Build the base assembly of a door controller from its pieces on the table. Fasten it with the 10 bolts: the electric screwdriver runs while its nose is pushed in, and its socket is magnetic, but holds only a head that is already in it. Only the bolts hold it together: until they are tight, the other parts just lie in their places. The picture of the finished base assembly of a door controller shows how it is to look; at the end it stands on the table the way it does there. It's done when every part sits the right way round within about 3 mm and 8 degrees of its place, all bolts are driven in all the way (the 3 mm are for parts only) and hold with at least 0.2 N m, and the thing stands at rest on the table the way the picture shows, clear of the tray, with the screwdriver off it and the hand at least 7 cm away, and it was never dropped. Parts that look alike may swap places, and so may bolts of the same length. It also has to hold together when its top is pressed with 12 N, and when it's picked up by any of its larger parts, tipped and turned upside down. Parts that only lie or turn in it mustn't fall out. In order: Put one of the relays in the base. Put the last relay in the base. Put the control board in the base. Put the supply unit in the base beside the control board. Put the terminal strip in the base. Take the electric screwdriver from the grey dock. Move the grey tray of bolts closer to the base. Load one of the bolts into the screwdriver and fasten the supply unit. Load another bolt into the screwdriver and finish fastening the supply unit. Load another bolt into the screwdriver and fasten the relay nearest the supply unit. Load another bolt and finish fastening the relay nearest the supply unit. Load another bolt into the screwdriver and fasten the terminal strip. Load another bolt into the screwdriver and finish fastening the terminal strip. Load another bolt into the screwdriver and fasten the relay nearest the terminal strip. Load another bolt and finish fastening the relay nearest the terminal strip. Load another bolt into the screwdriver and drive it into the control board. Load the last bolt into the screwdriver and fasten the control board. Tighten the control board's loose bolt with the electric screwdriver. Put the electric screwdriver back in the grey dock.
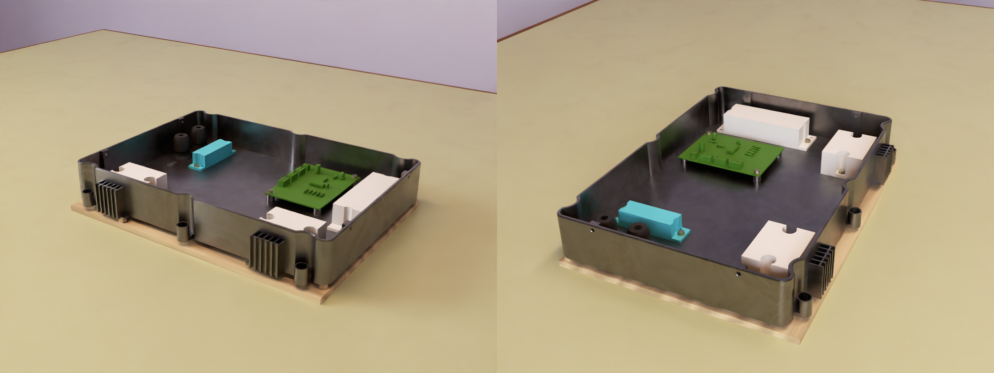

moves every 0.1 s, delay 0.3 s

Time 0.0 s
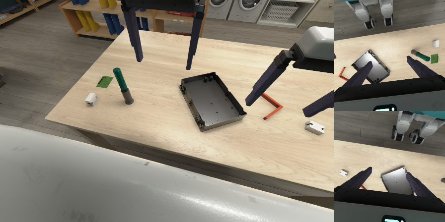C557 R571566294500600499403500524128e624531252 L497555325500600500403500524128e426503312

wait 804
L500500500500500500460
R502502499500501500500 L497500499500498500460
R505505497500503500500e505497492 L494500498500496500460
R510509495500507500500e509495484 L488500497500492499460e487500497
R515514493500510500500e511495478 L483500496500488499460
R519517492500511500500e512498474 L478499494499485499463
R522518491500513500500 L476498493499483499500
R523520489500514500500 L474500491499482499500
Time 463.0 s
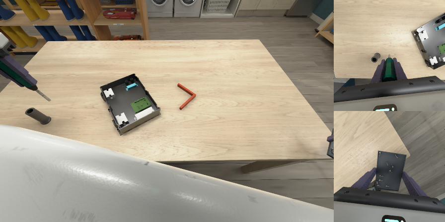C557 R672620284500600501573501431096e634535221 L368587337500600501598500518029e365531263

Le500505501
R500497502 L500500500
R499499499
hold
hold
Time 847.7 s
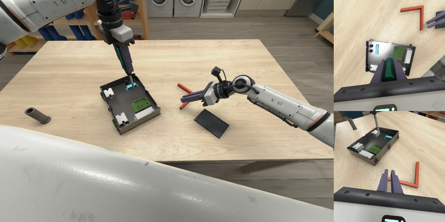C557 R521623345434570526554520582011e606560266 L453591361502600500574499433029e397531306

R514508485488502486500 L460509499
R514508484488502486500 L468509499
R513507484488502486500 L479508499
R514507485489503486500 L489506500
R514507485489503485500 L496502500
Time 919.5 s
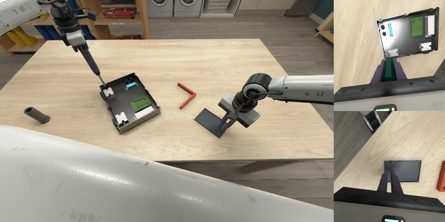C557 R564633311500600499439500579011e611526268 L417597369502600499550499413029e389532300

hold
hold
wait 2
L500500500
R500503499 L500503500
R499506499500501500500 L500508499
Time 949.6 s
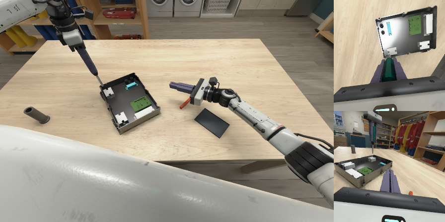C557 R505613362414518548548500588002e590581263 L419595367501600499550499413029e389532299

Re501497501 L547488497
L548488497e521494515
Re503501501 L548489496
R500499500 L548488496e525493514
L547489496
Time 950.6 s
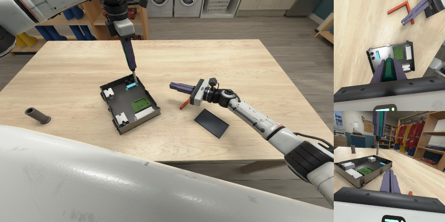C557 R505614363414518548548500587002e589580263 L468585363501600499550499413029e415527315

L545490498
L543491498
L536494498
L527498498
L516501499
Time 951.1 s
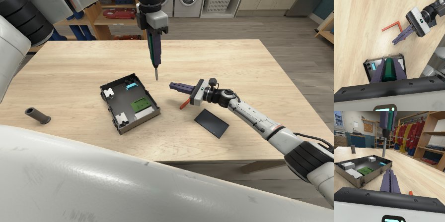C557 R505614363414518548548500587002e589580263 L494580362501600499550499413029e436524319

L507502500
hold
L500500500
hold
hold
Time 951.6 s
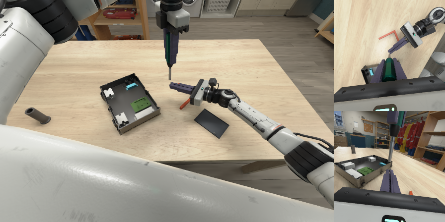C557 R505614363414518548548500587002e589580263 L505579361502600500550499413029e443524319

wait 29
L501502500
L502507501500499500500
L502511502500498500500
L502512502
L502509501500501500500
L501505500500502500500
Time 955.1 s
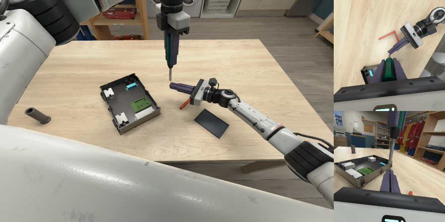C557 R505614363414518548548500587002e589580263 L505582361502600499550499414029e444525319

L501502500500503500500
R500499500 L500501501500505500500
L500501500500506500500
L499501499501506500500
L500501499501507500500
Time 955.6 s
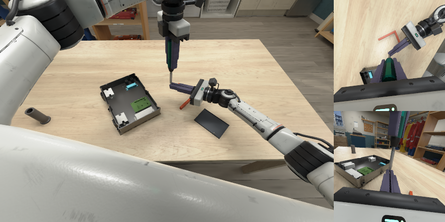C557 R505615362414519548548500587002e589580263 L506586362501600499548499412029e445527319

L500500499500507500500
L500500500500506500500
L500500500500506500500
L500500500499506500500
L500500500500506500500
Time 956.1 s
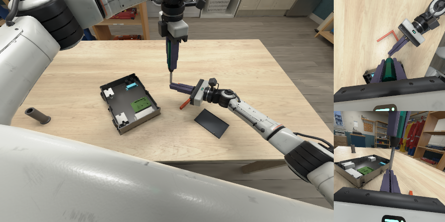C557 R505614363414519548548500588002e589580264 L506586362501600500536499407029e444527319

L500500499500507500500
L499500499500507500500
L500500500500502500500
L500501500500497500500
hold
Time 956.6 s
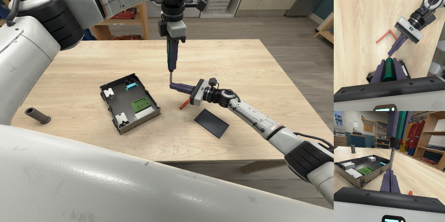C557 R505614363414519548548500588001e589580263 L506586362501600499525499403029e444527319

L500500500500499500500
hold
hold
hold
hold
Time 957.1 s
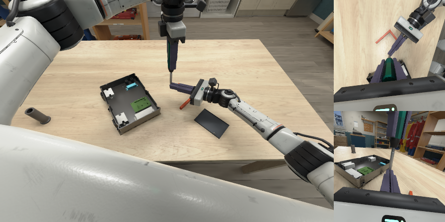C557 R505614363414519548548500587001e589580264 L506586362502600499526499403029e444527319

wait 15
R500499500500500501514
R500500500500500500510
hold
hold
hold
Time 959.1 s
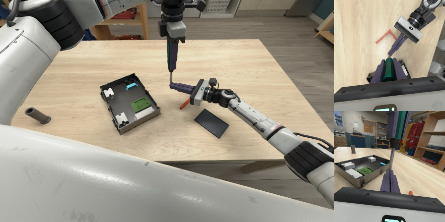C557 R505614363414518548548500587001e589580264 L506587362502600500526499403029e444527319

hold
hold
hold
R500500499
R501500498 L500498500
R504499497 L500496500
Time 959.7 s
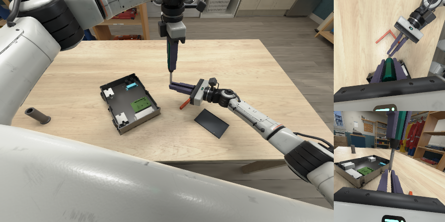C557 R505614363414519548548500587011e589580264 L506587362502600499526499403029e444527319

R507499496 L500493500
R509498495 L500491500
R509498495 L500492499
R507498496 L500493499
R503499498 L500495500
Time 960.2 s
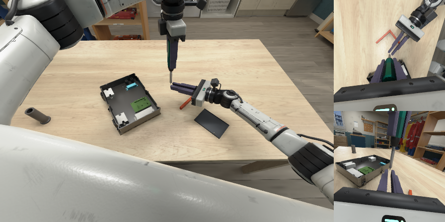C557 R508614361414519548549500587011e592580262 L506584362502600499526499404029e444526319

L500497500
R500500500
hold
hold
hold
hold
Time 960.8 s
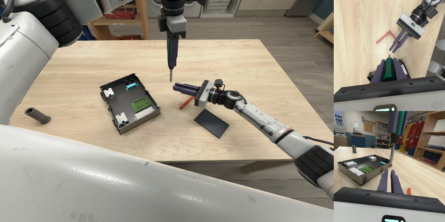C557 R510613360414519548548500587011e594580261 L506583362502600499526499403029e444525319

hold
hold
hold
hold
hold
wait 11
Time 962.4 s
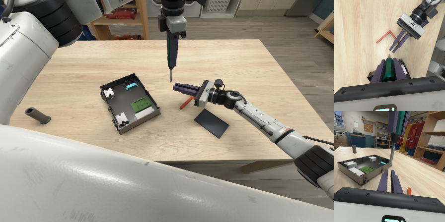C557 R510613360414519548548500587011e594580261 L506583362502600499526499403029e444525319

hold
hold
hold
hold
hold
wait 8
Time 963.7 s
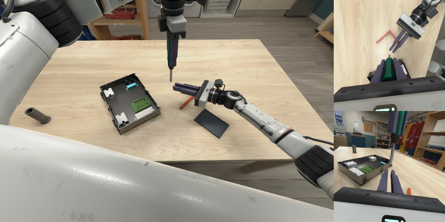C557 R510613360414519548548500587011e594580261 L506583362502600499526499403029e444525319

hold
R501500499 L498500499
R503502496498500498500 L495502497
R506504492496500496500 L488505493
R510505487493499493500 L480509488
R515507482491499490500 L473512485
R519509480489499488500 L469515482
R521510477488498487500 L467516480
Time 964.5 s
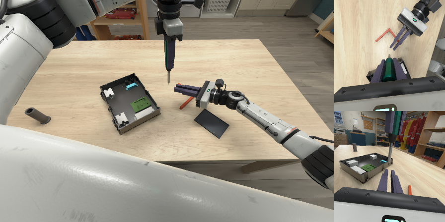C557 R512615356415527546548502588011e599576260 L500585359502600500526500403029e436527319

R523510476488498487500 L467516480
R522511475488499486500 L471515482
R521510475488499486500 L477514486
R521510476488499486500 L485511491499500501500
R521510476487500486500 L493508496
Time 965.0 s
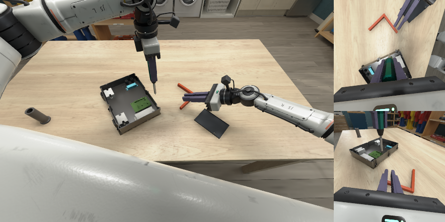C557 R524621344425555536548509587011e612556261 L483594349502600500526500404029e415532315

R522510476488500486500e499462509 L497504498
R522509476488500486500 L499501499
R523508476488500485500
R523509475488500485500
R524509475489500485500e494481505
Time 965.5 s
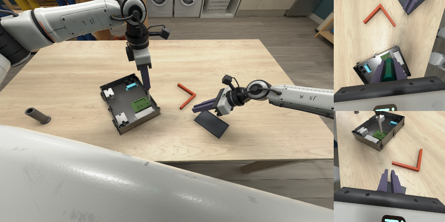C557 R536626331442579521552516584011e614536265 L479599346501600499526499404029e411534313

R523508475489500485500e495488504
R523507476489501485500e495492504
R523507477490501485500e496497504
R522507477490501486500e497502503
R519505479491501487500e496501504
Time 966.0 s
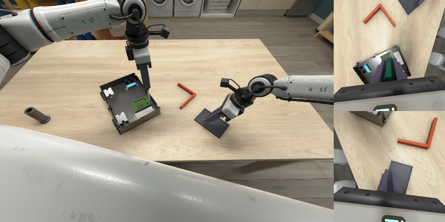C557 R548630318467594503557518580011e611526267 L479598346501600499526499404029e411534313

R515504482493500489500
R510502488495500493500
R507502492497500496500
hold
hold
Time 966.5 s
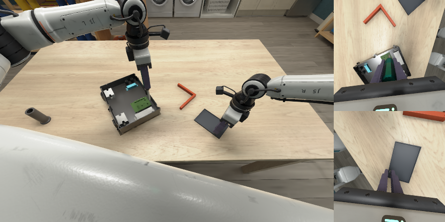C557 R558634307488599489562516577011e609526269 L479599346501600499526499404029e411534313

hold
hold
hold
hold
hold
hold
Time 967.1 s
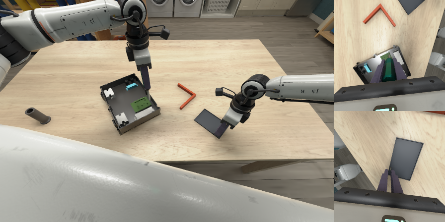C557 R559634307490599488562516577011e609526269 L479599346501600499526499404029e411534313

hold
hold
hold
hold
hold
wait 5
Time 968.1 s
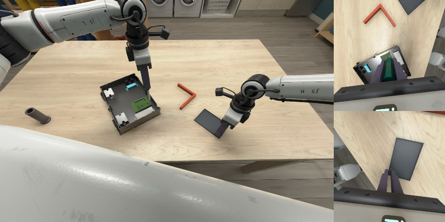C557 R559634307489599488562516577011e609526269 L479599346501600499526499404029e411534313

hold
hold
hold
hold
hold
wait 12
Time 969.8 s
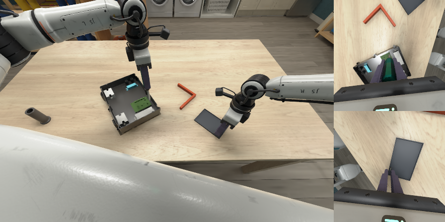C557 R559634307489599488562516577011e609526269 L479599346501600499526499404029e411534313

hold
hold
hold
hold
hold
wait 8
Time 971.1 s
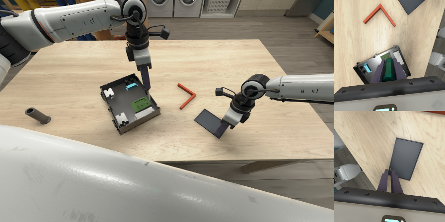C557 R559634307489599488562516577011e609526269 L479599346501600499526499404029e411534313

hold
hold
hold
hold
hold
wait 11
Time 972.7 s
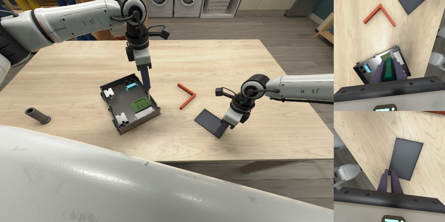C557 R559634307489599488562516577011e609526269 L479599346501600499526499404029e411534313

hold
hold
hold
hold
hold
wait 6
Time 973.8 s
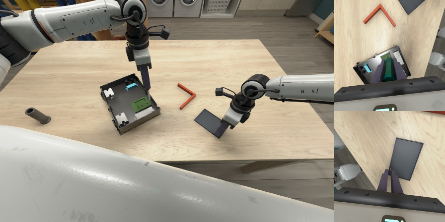C557 R559634307489599488562516577011e609526269 L479599346501600499526499404029e411534313

hold
hold
hold
hold
hold
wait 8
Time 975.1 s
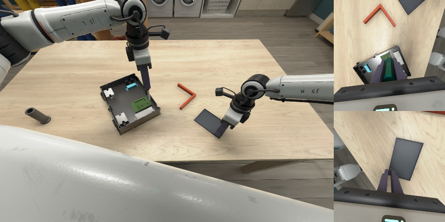C557 R559634307489599488562516577011e609526269 L479599346501600499526499404029e411534313

hold
hold
hold
hold
hold
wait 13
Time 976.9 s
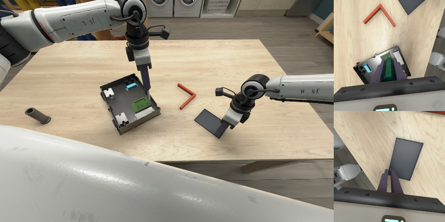C557 R559634307489599488562516577011e609526269 L479599346501600499526499404029e411534313

hold
hold
hold
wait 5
R500502500 L500502500
R499504500 L500506501
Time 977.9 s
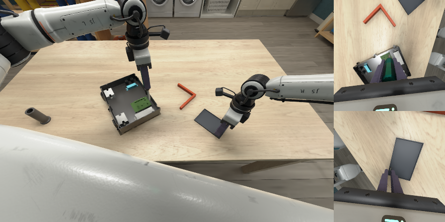C557 R559634307489599488562516577011e609526269 L479599346501600499526499404029e411534313

R498507501 L499512501
R499509502500499500500 L500516501
R499509501 L500515501
R499508500e499509501 L500510500
R499506500 L500505500e500502500
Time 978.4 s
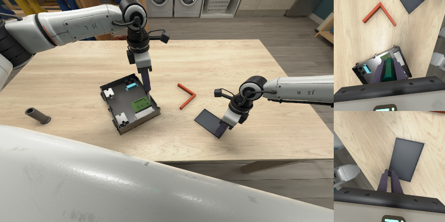C557 R558637307490599488562516577011e608528270 L479604347501600499526499404029e411536313

R500503500e503509498 L501502500
L501501500
R501502499
hold
R500500500500500500496
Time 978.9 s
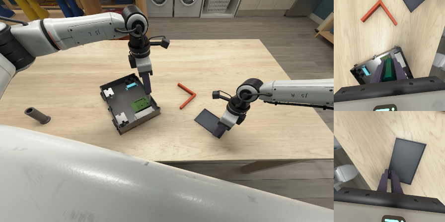C557 R558639307490599488561516577011e609531270 L479607347501600499526499404029e411537313

hold
R500500500500500500496 L500499500
R500501499500500500497
hold
hold
hold
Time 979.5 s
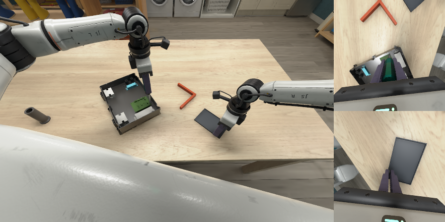C557 R558639307489599488561516577007e609531270 L479607347501600499526499404029e411537313

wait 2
L500499499
hold
L501500501
hold
L499500500
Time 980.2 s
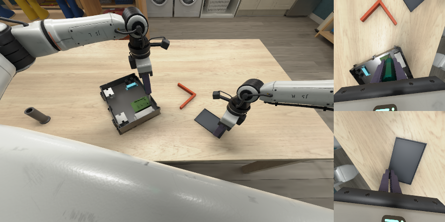C557 R558639307489599488561516577006e609531270 L479607347501600499526499404029e411537313

hold
L500500499
hold
L501499500
L500499502
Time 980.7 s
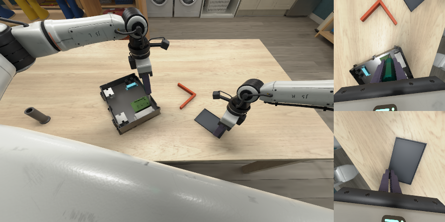C557 R558639307489599488561516577006e609531270 L479607347501600499526499404029e411538313

L500499501
hold
L501500499
hold
hold
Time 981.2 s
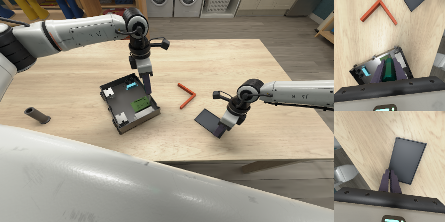C557 R558639307489599488561516577006e609531270 L479608347501600499526499404029e412538313

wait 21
R500500500 L500500499
L499501499
R500499501
R501499503 L500500500
R503499505
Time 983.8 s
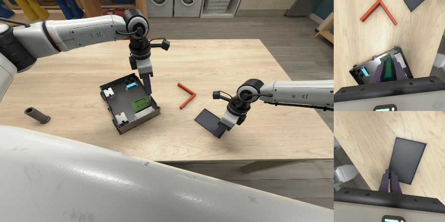C557 R558639307489599488562516577006e609531270 L479608347501600499526499404029e411538313

R505500507 L500501500
R505500508
R503500506
R502501504
R501501502500500500505
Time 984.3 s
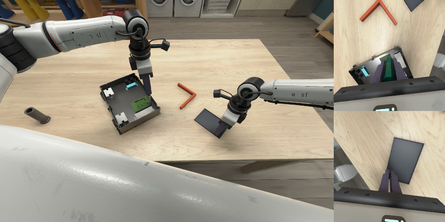C557 R559639310489599488561516577006e608532270 L479608347501600499526499404029e411538313

hold
hold
hold
hold
hold
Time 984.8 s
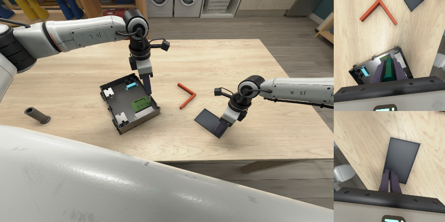C557 R560639311489599488561516577011e608532270 L479608347501600499526499404029e411538313

R501500500501500499500
R502500499503500497500
R502500499505500496500
R502501499506500495500
R502501498506500495500e502498498
R501501498505500496500
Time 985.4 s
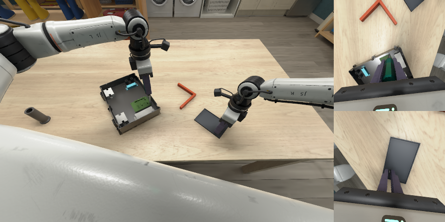C557 R561639311492599491562512578011e608530270 L479608347501600499526499404029e411538313

R501501500503500498500e504504497
R500501501502500499500
R501502500
hold
hold
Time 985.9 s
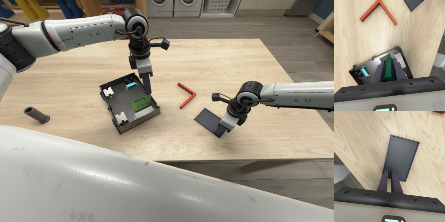C557 R561640310499600500562501578011e610531269 L479609347501600499526499404029e411538313

R500500500500500500496
hold
hold
R500500500499500500497
hold
